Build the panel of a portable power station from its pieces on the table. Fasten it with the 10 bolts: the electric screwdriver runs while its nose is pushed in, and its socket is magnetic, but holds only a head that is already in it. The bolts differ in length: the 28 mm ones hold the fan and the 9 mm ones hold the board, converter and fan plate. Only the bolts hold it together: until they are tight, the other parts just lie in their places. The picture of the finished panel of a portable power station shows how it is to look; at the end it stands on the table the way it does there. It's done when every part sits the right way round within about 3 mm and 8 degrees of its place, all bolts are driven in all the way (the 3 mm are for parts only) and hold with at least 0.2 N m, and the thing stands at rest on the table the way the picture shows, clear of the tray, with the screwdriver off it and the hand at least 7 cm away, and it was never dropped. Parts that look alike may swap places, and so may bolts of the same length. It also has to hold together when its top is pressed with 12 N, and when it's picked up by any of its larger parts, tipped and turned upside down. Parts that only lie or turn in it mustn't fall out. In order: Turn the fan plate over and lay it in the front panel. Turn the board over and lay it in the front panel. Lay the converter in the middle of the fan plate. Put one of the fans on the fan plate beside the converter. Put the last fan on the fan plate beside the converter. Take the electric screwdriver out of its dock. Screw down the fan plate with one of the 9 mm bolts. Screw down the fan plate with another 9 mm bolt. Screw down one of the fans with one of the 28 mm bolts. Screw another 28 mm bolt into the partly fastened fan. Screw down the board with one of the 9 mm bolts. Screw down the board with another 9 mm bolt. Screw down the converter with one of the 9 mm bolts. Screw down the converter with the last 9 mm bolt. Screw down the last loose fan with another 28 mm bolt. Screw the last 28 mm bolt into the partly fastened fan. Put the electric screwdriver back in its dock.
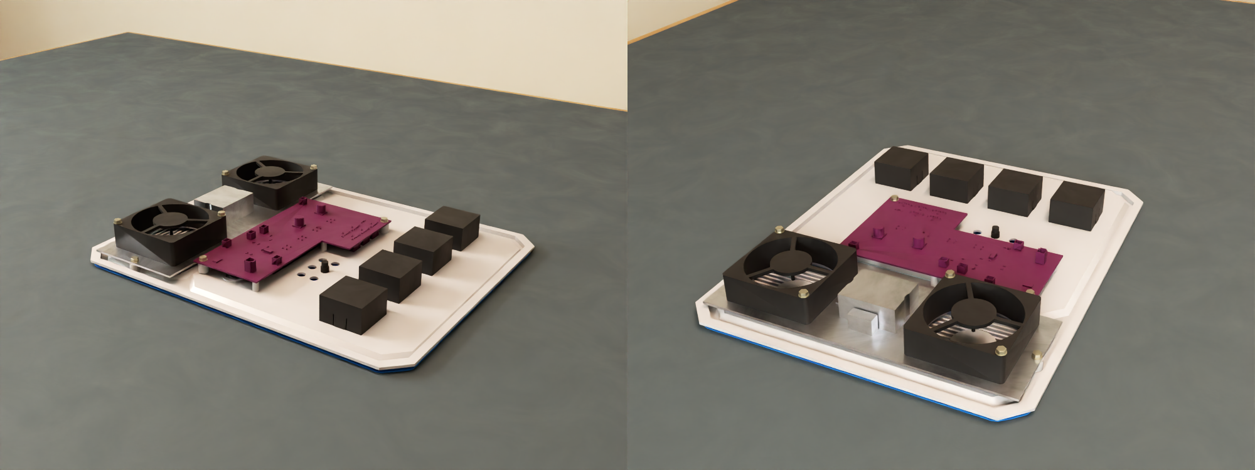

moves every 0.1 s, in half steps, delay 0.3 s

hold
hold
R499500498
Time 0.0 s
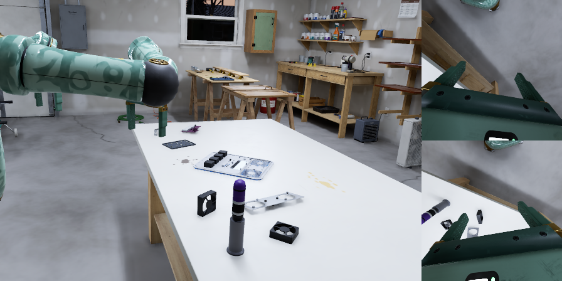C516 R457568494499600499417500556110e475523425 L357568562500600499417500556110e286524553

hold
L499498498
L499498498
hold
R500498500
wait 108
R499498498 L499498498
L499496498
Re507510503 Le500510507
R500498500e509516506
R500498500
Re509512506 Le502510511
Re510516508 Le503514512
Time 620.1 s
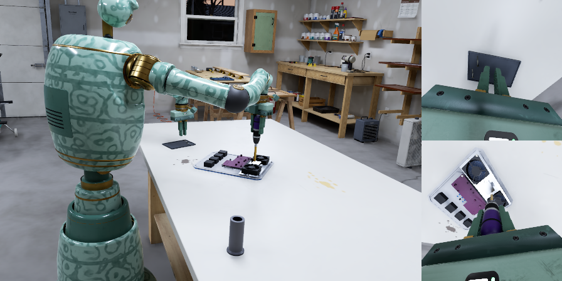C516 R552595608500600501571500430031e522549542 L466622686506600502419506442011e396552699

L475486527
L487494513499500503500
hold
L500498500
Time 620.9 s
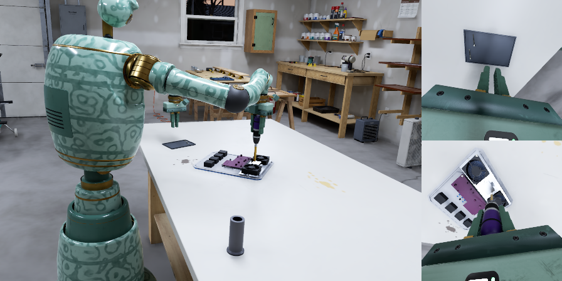C516 R552595608501600501571500430031e522549542 L456615694501600500416501445011e386546706

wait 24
L500500500500502500500
L502502499500512500500
R499496498 L504504499500528500500
R499494498 L509508499500548500500
L513510498500564500500
R498494501 L516514499500576500500
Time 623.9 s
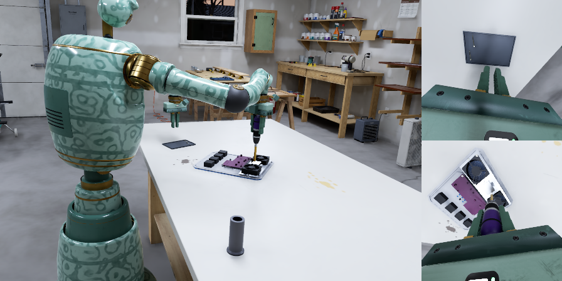C516 R552595608501600501571500430031e522549542 L457615694501600500413501451011e386546706

R498494501 L516514499500580500500
R499494498 L516516499500582500500
R499494498 L519516499500582500500
R499492498 L519516499500582500500
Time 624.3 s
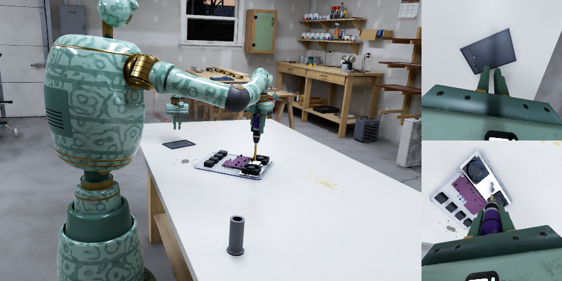C516 R552594608501600501571500430031e523549542 L460618694500600499400500498011e388550704

R498492501 L519516499499582498500
R500494500 L517514500501584497500
R500494500 L517514500502582499500
R499492498 L516514499502582499500
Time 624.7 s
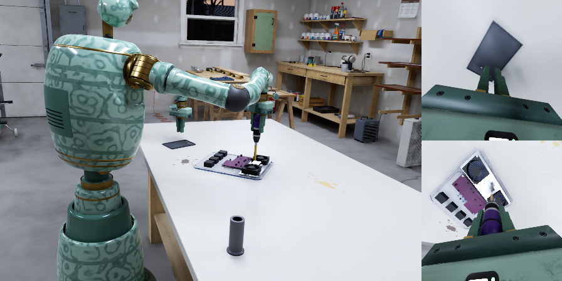C516 R552594608501600501571500430031e523549542 L464622694499600498418500557011e392555700

R499490498 L516514499500582500500
R499488498 L516514499500584500500
R498488501 L517514500502584499500
R497490499 L517514500501582497500
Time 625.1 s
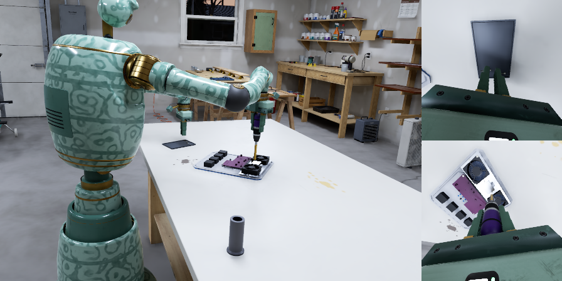C516 R552593608500600501571500430031e523548542 L468625694499600499466501594011e396558697

R497490499 L516516499502580499500
R499490498 L516514499502576499500
R499490498 L516510499502568499500
L509506499500548500500
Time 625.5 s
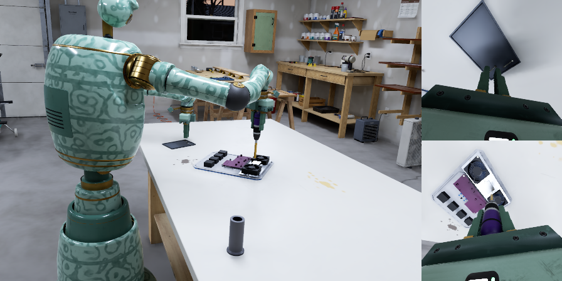C516 R552591608501600501571500430031e523548542 L472629694499600499527501596011e400561693

R500494500 L504504499500530500500
hold
hold
hold
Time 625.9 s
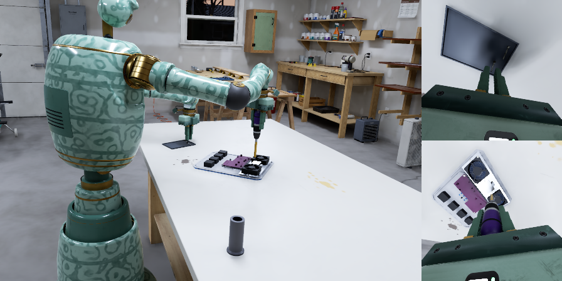C516 R552590608501600501571500430031e523547542 L474631694499600500565501576011e404563689

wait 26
L500500500
L500506500
L498512501
L498516501502500499500
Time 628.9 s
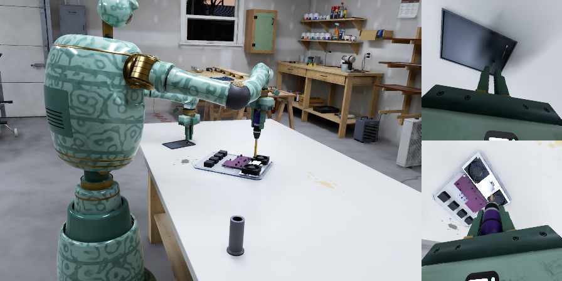C516 R552590608501600501571500430031e523547542 L475631694499600500568501574011e404563689

L498518501
L500516500
L500514500
L497510499
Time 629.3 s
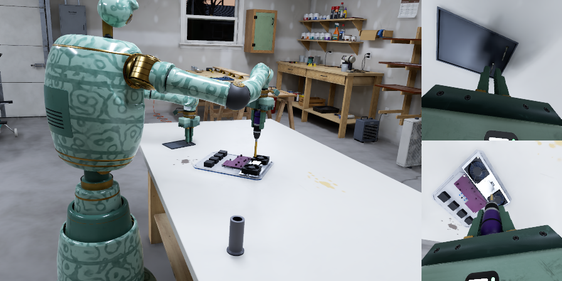C516 R552590608501600501571500430031e523547542 L475634695499600500568500574011e404564688

L497506499
hold
hold
hold
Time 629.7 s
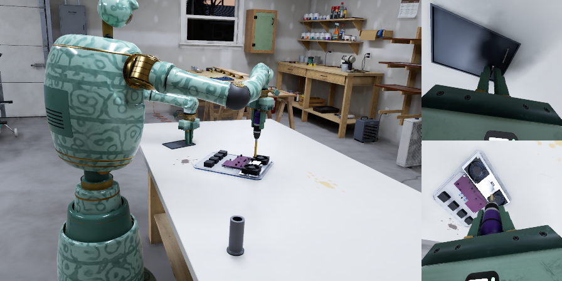C516 R552590608501600501571500430031e523547542 L475637695499600501568500574011e405565686

hold
Le497512495
hold
hold
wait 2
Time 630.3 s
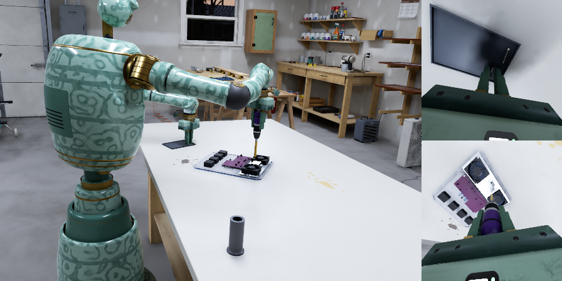C516 R552590608500600501571500430031e523547542 L475637695499600501567500574011e404566686

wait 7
R495496503503500501500 L499500498499500498488
R483492511504500502500
R469488526509500506500 L500500500500500500500
R448486545514500510500
R431482559519500514500
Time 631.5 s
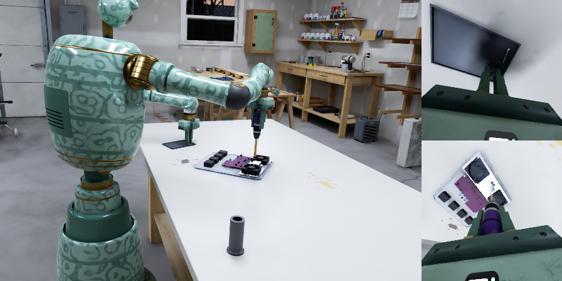C516 R551590608500600502571501430031e523547542 L475637695500600500568500574002e404567686

R421476566521500517500
R418472568521500520500 L497496499
R417474566519500521500 L499488498
R417476566519500521500 L501478497499496498500
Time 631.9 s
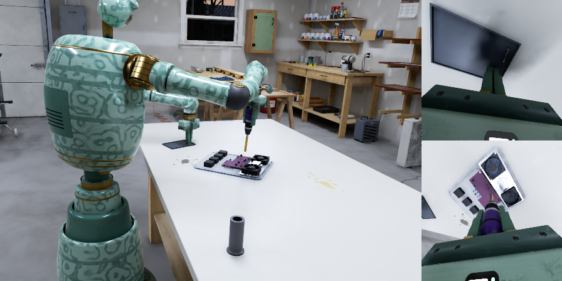C516 R541587617494599511571512431031e523548544 L475637695500600500568500574002e404567686

R417476566520500523500 L502470496496490498500
R424476562517500522500 L505468489491478497500
R436478551515498519500 L509472482485464496500
R453484537512498514500 L510478476479452495500
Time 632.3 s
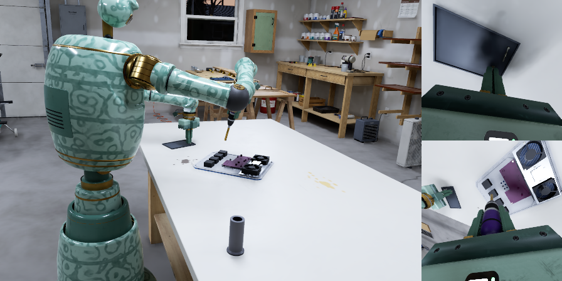C516 R524583631480595525568532434031e523550549 L475635694500600500567500575002e403567687

R473488521506500508500 L512482472474442494500
R490492510 L514484471471438496500
R497496502501500502500 L516484470470436499500
L514486471470438501500
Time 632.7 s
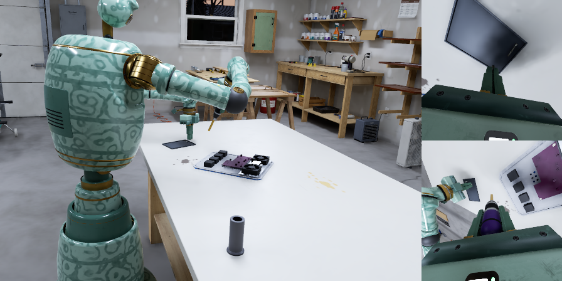C516 R510579643467588535563548439031e523553556 L476629691505599490546506589002e402565689

L513486469468438503500
L514486471466438507500
L514486474464440508500
L512488472465442509500
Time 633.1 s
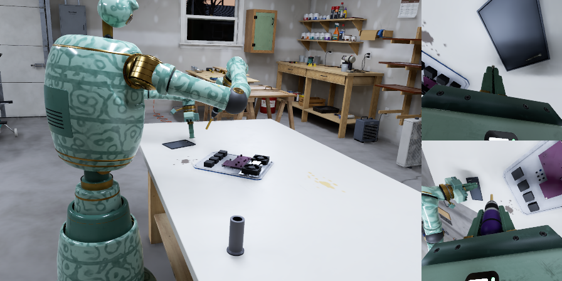C516 R509578644466587536562549439031e523553557 L480626685513596475507524597002e400567689

L512488472466442511500
L514488471464442515500
L514488474464444518500
L514490474464444518500
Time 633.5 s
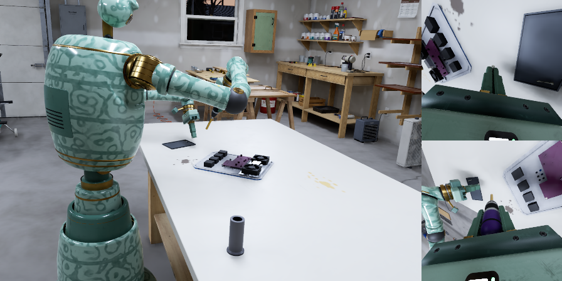C516 R509578644466587536562550439031e523553557 L483624680523589460463546581002e398569690

L514490474462444519500
L514490474460446520500e488508501
L513492477460446523500
L511492478460448523500
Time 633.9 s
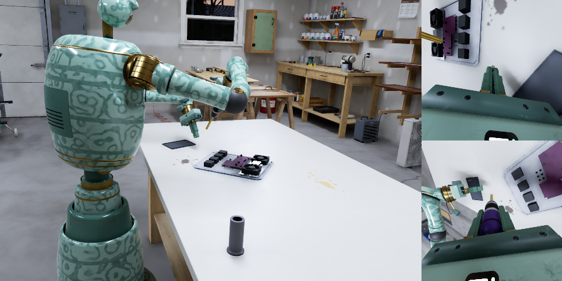C516 R509578644466587536562550439031e523553557 L486621674533580450429556543002e396572690

L511492478460450523500
L514492478458450524500
R498498501 L513494477458450524500
R498504504 L511494478461454524500
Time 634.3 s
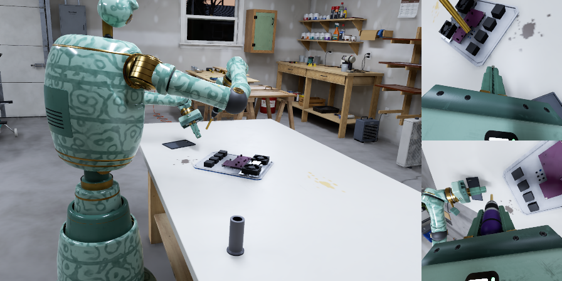C516 R509578644466587536562550439031e523553557 L489620668543570443413548493002e394574689

R495510506 L510496483463458523500
R491518508 L509496484468466520500
R489524512 L505498489479476512500
R490522510 L502498496489488505500
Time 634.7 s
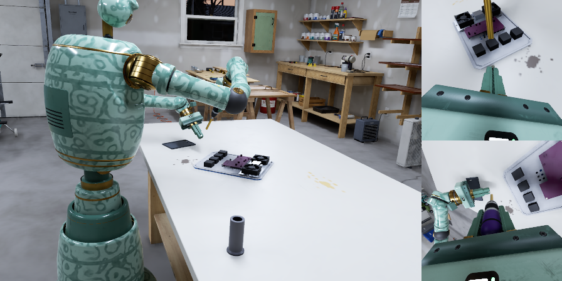C516 R509578644466587536562550439031e523554557 L492619664553561441417523450002e391576689

R490514507
R495506503 L499498498
L499498498500500500500
R497498499
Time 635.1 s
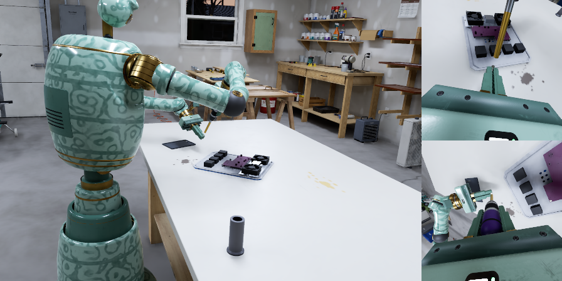C516 R507584647465587536562550439031e522557559 L494618661559556441429500429002e390578689

hold
R499498498
hold
L499498498
hold
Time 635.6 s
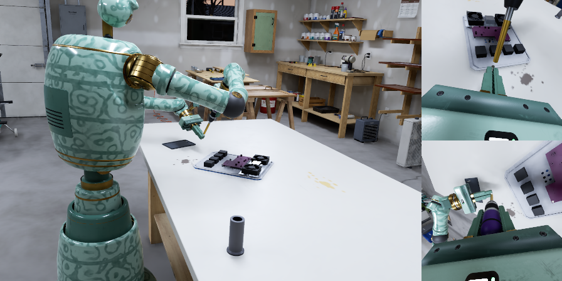C516 R507585648466587536562549439031e521557559 L494618661559555441429500429002e390578688

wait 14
R498500501
R498504501
R498506501
R498504501
R498502501
R497504502
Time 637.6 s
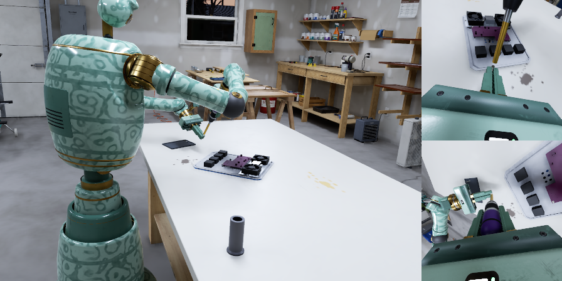C516 R507586648466587536562549439031e521558559 L494618661559555441429500429002e390578689

R497506502
R495506503
R495508503
R493510505
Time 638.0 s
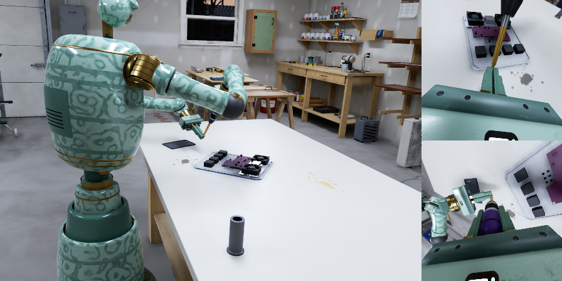C516 R506587648466587536562549439031e521559560 L494618661559555441429500429002e390578689

R495510503
R494508502
R494508502
hold
